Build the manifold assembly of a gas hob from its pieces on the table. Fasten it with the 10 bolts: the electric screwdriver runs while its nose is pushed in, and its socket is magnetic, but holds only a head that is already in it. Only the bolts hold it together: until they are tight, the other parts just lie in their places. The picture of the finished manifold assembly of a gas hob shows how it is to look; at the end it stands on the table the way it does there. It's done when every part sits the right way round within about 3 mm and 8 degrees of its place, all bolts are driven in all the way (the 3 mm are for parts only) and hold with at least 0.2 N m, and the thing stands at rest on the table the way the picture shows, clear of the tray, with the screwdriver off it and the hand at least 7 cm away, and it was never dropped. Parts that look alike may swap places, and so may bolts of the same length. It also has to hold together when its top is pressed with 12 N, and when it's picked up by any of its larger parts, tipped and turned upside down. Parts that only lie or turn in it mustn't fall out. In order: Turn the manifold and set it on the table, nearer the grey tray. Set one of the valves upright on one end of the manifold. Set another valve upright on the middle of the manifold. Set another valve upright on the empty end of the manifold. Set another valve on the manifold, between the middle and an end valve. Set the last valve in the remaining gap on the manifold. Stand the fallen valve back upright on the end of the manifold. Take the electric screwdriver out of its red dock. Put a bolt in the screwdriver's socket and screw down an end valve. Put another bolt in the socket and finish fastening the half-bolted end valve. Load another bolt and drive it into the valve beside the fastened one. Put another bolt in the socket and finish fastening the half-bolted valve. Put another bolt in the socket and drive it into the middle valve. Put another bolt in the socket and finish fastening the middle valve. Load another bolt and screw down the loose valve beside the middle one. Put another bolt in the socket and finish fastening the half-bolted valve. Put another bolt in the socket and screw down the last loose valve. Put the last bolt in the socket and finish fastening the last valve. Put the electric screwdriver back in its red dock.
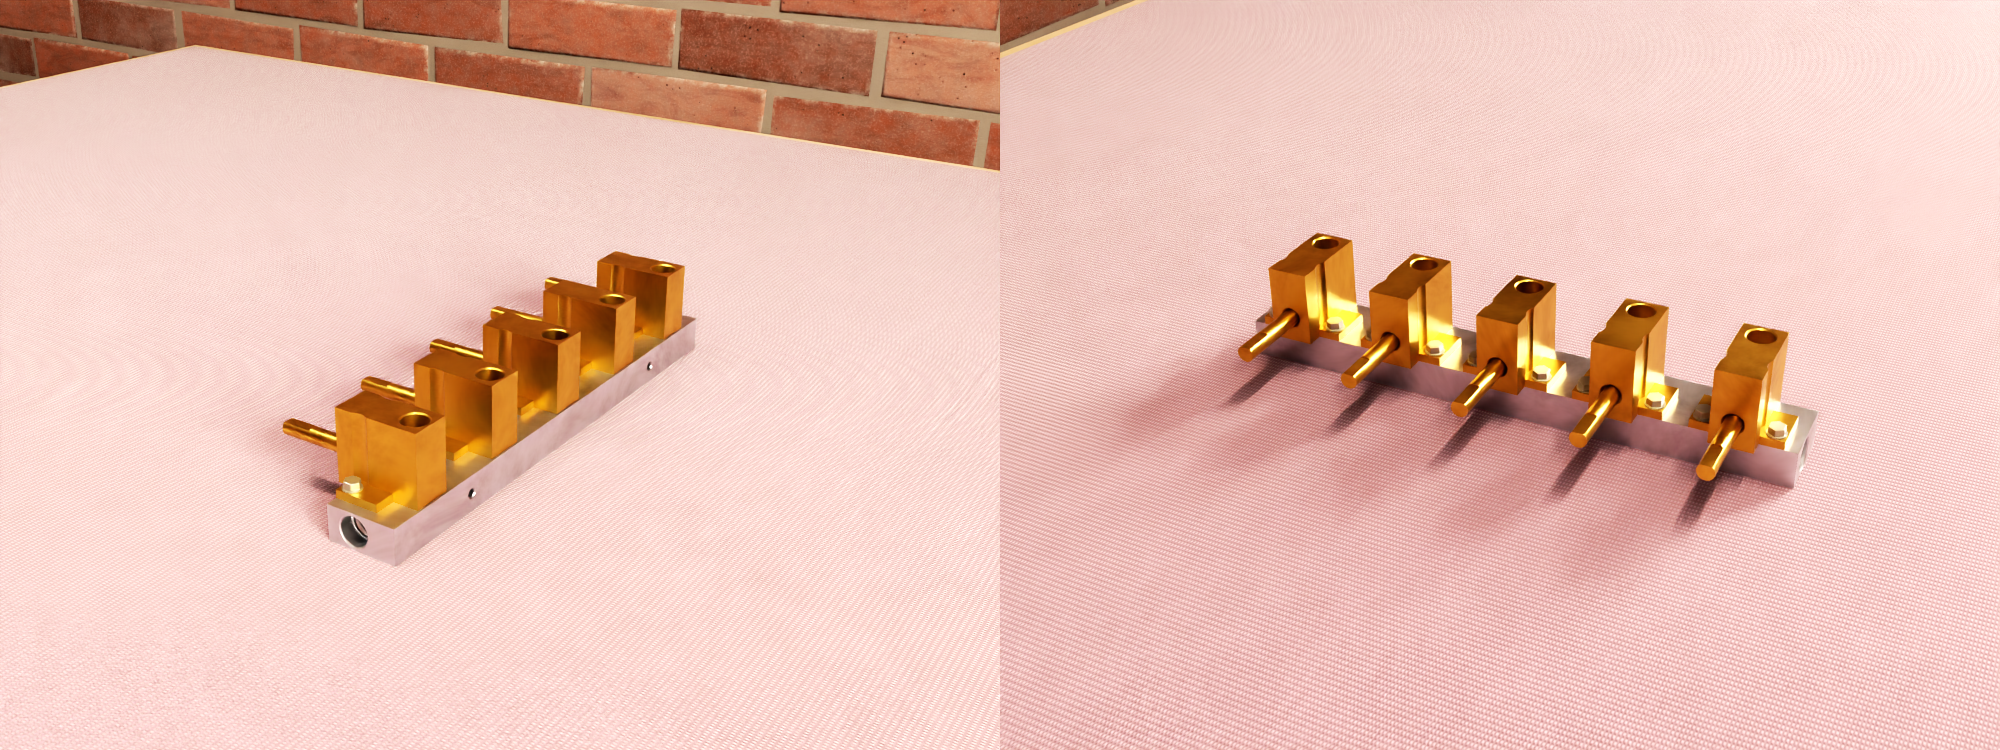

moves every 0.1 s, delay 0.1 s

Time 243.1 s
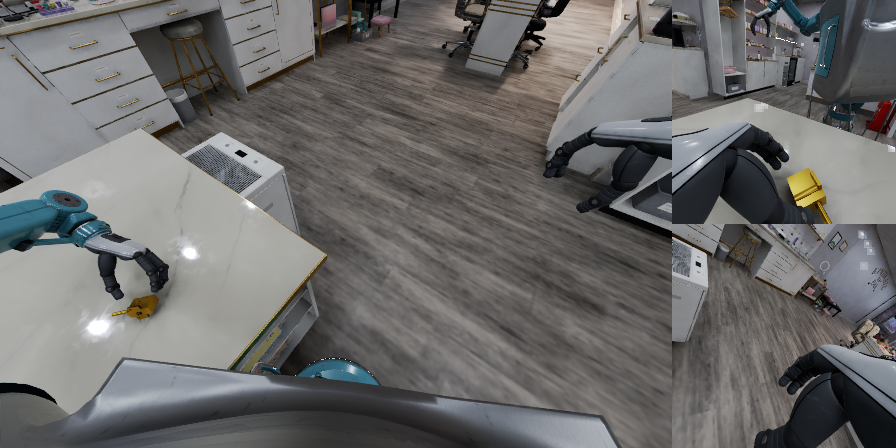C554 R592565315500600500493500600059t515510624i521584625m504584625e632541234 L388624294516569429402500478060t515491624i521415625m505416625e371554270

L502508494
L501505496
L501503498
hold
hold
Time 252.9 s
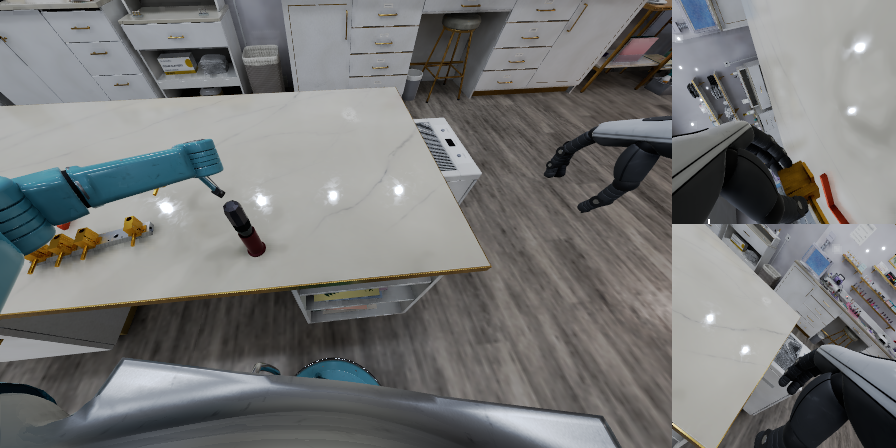C555 R592565315500600499493501600059t515510624i521584625m504584625e633541235 L385603366413546484516496401037t515479624i521427625m504427625e389556294

B487508553
B490506542
B493504529
B497502514
hold
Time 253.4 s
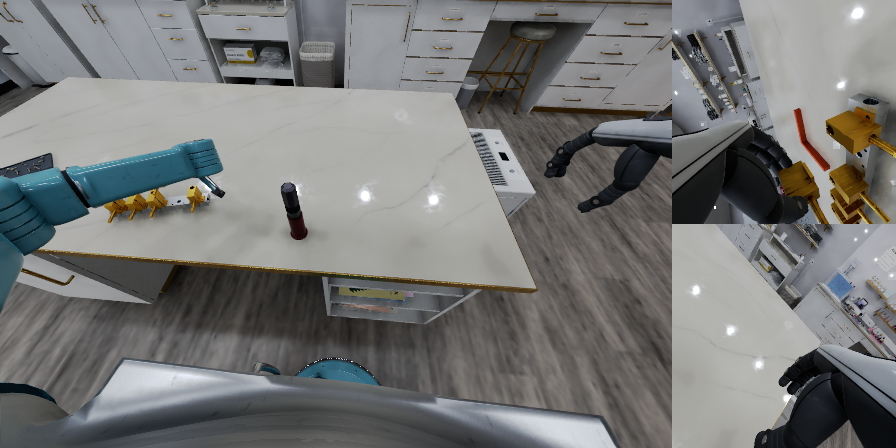C554 R592565315500600500493501600059t515510624i521584625m504584625e633541235 L385603366413546484516496401037t515479624i521427625m504427625e389556295

hold
hold
hold
hold
hold
hold
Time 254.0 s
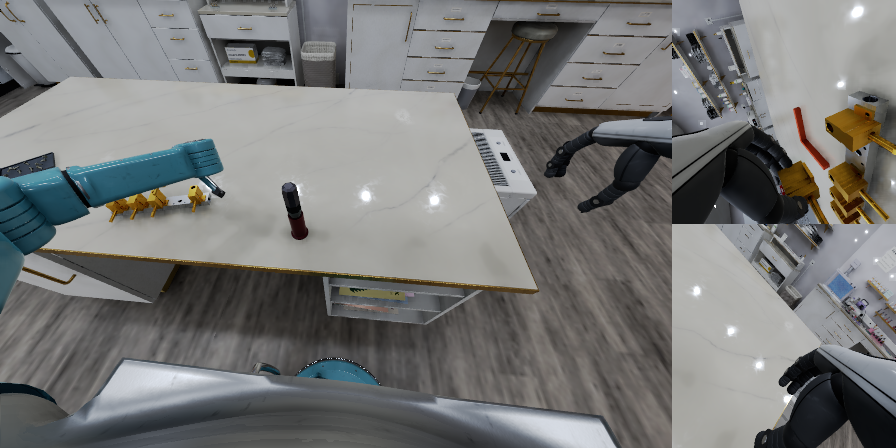C555 R592565315500600500493500600059t515510624i521584625m504584625e632541234 L385603366413546484516496401037t515479624i521427625m504427625e389556294

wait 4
L500500500
L501503500
L502508500
L501514499
L501519498
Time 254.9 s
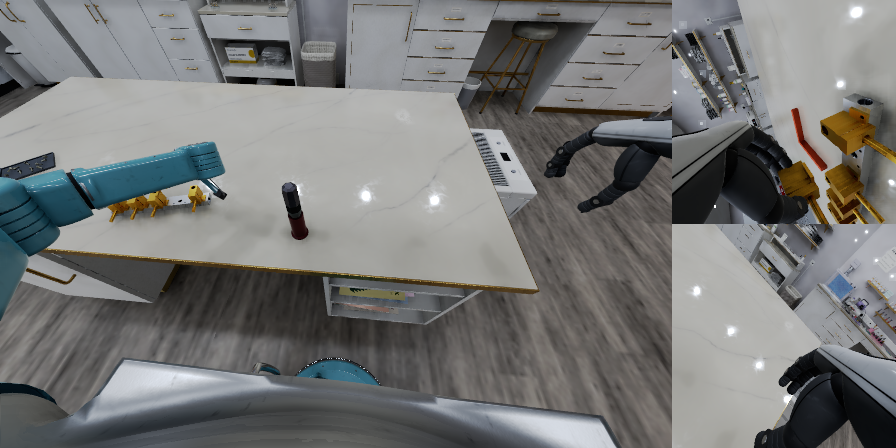C555 R592565315500600500493500600059t515510624i521584625m504584625e632541234 L385606366413546484516496401037t515479624i521427625m504427625e390557295

L502522497
L502521498
L501518500
L500514501
L500509500
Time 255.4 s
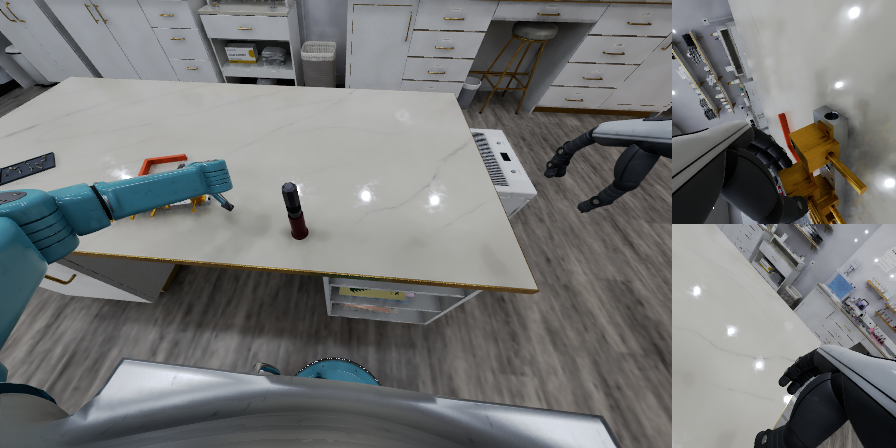C555 R592565315500600500493500600059t515510624i521584625m504584625e632541234 L385616366413546484516496401037t515479624i521427625m504427625e393562295

L500505500
hold
hold
L500499500500499500500
hold
hold
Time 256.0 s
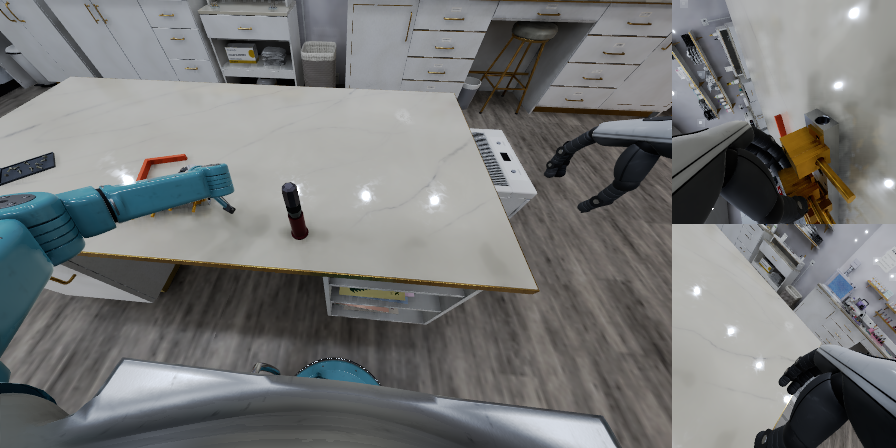C555 R592565315500600500493500600059t515510624i521584625m504584625e632541234 L385618366413546483517496402037t515479624i521427625m504427625e394563295

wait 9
L501500500
hold
hold
hold
hold
hold
hold
Lt501478494
hold
hold
hold
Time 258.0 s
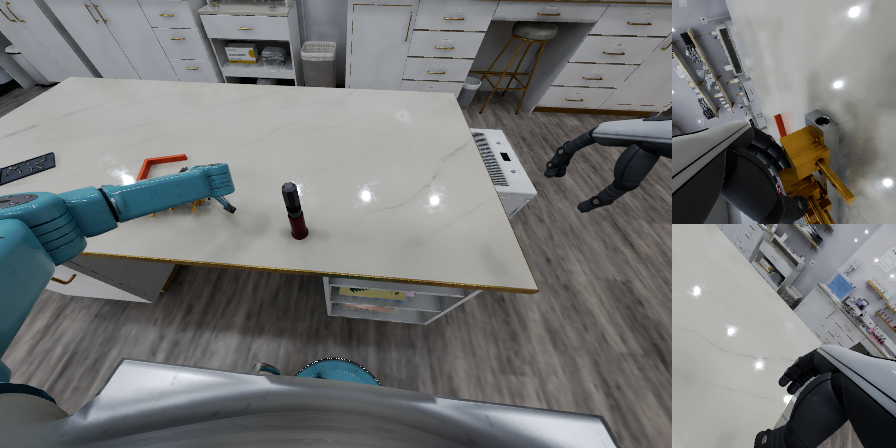C555 R592565315500600500493500600059t515510624i521584625m504584625e632541234 L385618366413546483517496402037t515479624i521427625m504427625e394563295

L500500500
L499502500500501500500
L499503500501502501500
L500504499501502501500
L500505499501502501500
L500506500
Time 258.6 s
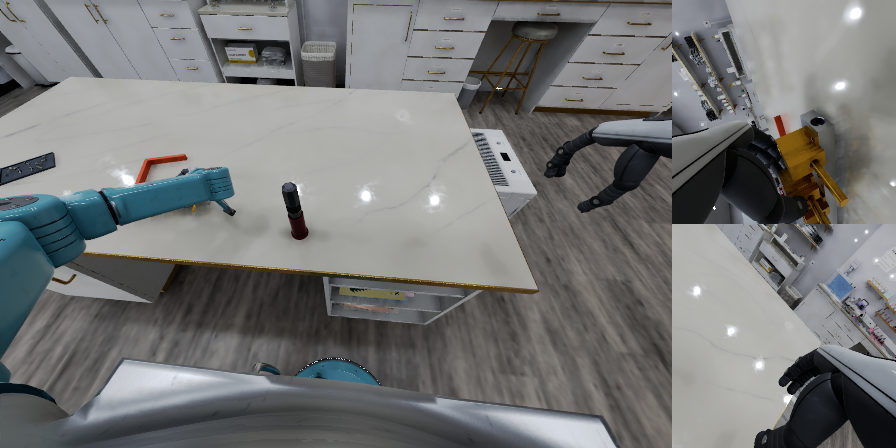C555 R592565315500600500493500600059t515510624i521584625m504584625e632541234 L385620366412545486514497401037t515479624i521427625m504427625e393564294

L500506500
L500505500
L500504500
L499504500
L499499500
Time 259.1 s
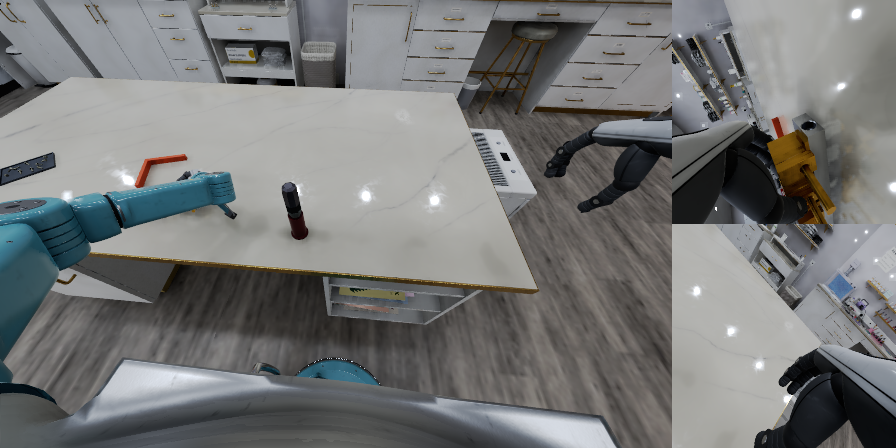C554 R592565315500600500493500600059t515510624i521584625m504584625e632541235 L385622366412545486514498401037t514479624i521428625m504427625e394565295

hold
hold
hold
L500500500
hold
Lt502477494
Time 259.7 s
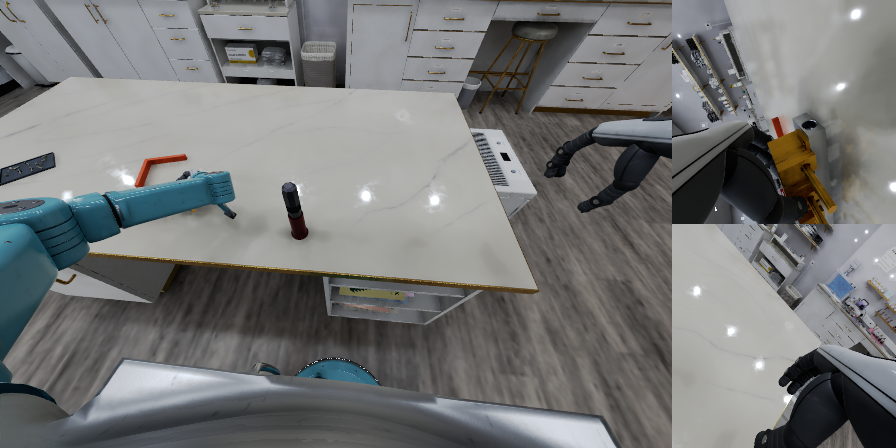C554 R592565315500600500493500600059t515510624i521584625m504584625e632541234 L385621366412545486514497401037t515479624i521428625m504427625e394565294

hold
hold
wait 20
L499500500
L499500500501500499500
L499501499501501499500
